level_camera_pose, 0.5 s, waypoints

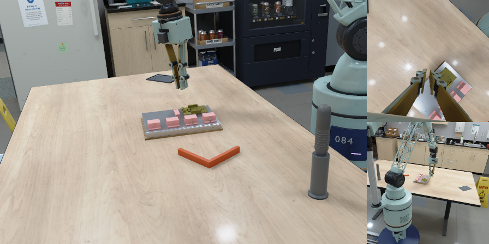R -36 435 1458, 9 99 5, 72 -4 -69, 12. Base. Camera 550, -2 38 93, 100 6 0
R491609615509599505572496431012 B500500500

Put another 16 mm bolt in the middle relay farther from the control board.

R487607636531595505523498403012
